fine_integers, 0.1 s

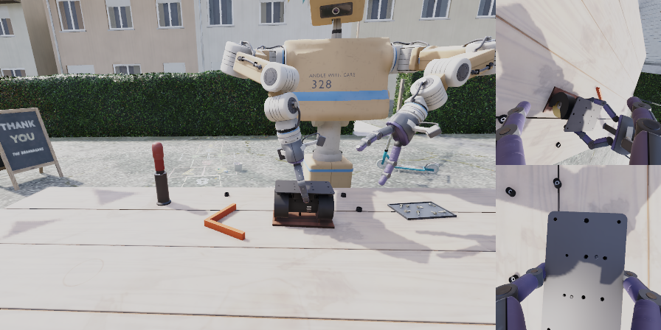R 462 -172 91, -6 28 -96, 100 -5 -8, 77, tips 0 -45 146, 0 48 147. L 514 -14 178, 32 -63 -70, 39 -59 71, 126, tips 0 75 146, 0 -74 147. Base. Camera 1150 -287 366, -96 -6 -28, -5 100 -2
46223,-17249,9141,-20986,-19760,-2156,7715,0,-4527,14598,0,4848,14663,51364,-1402,17826,22680,6482,1894,12610,0,7452,14604,0,-7402,14657,0,0,0

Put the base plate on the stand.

46106,-17187,9181,-20966,-19750,-2100,6189,0,-3736,14568,0,3403,14696,51358,-1387,17835,22685,6482,1899,12610,0,7457,14601,0,-7406,14654,-1,1,0
